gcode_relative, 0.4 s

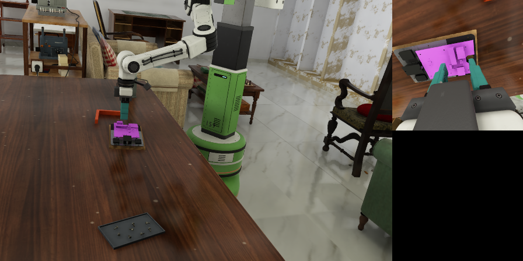R 842 47 78, 1 0 -100, -70 -72 -1, 48. Base. Camera 1956 1092 629, -79 -49 -36, -56 82 13

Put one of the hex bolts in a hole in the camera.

M100 (base) 2.9 4.2 0.0
